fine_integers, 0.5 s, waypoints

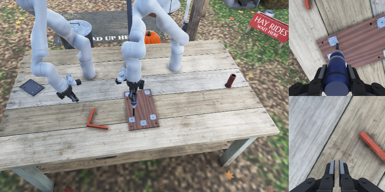R 368 -389 868, -14 26 -96, 87 49 0, 7. L 487 -40 987, 2 -1 -100, -94 35 -3, 34. Camera 1171 -114 1844, -61 12 -78, 15 99 3
36819,-38946,86752,-14533,-24811,-2189,670,48725,-4025,98745,-17831,25698,-349,3422

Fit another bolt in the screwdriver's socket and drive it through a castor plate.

32958,-49489,87037,-15549,-26503,-579,835,49027,-4401,98246,-18610,25153,-38,46
